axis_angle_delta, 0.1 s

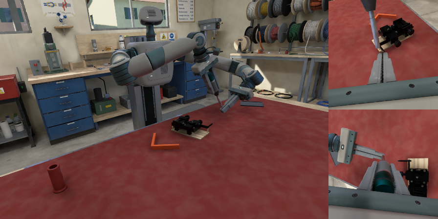R 620 9 232, 7 41 -91, 1 -91 -41, 34. L 624 77 102, -14 -82 -55, -98 17 0, 3. Base. Camera 1245 -705 481, -79 51 -35, 57 82 -7

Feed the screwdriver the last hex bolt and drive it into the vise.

right position: -0.5 0.2 -0.6; gripper: 0.0
left gripper: 0.0
